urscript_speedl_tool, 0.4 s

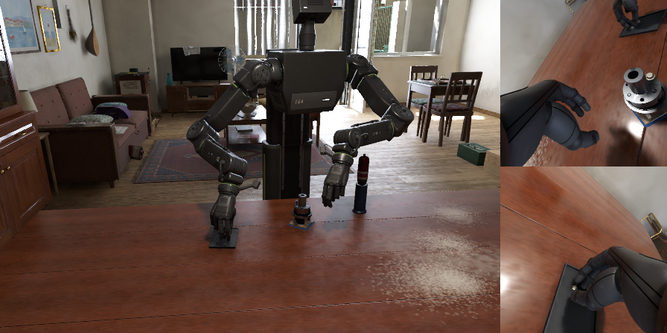R -74 555 981, 1 100 3, -31 3 -95, 10, tips 13 28 104, 20 51 105, 5 51 105, -8 34 56, -18 33 51. L 240 484 1047, 0 100 0, 51 0 86, 30, tips 12 -18 104, 20 -61 105, 5 -61 105, -8 -34 55, -18 -33 50. Base. Camera 582, 0 33 94, 100 1 0

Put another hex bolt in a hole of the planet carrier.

speedl(in_tool([0.003, 0.001, 0.011, 0.00, 0.00, 0.00]), a=5) # right
rq_move(224) # right
set_thumb([0.000, 0.000, 0.000]) # right
set_index([0.000, 0.000, 0.000]) # right
set_middle([0.000, 0.000, 0.000]) # right
set_ring([0.000, 0.000, 0.000]) # right
set_little([0.000, 0.000, 0.000]) # right
speedl(in_tool([0.000, 0.000, 0.000, 0.00, 0.00, 0.00]), a=5) # left
rq_move(158) # left
set_thumb([0.000, 0.000, 0.000]) # left
set_index([0.000, 0.000, 0.000]) # left
set_middle([0.000, 0.000, 0.000]) # left
set_ring([0.000, 0.000, 0.000]) # left
set_little([0.000, 0.000, 0.000]) # left
set_base([0.000, 0.000, 0.000])
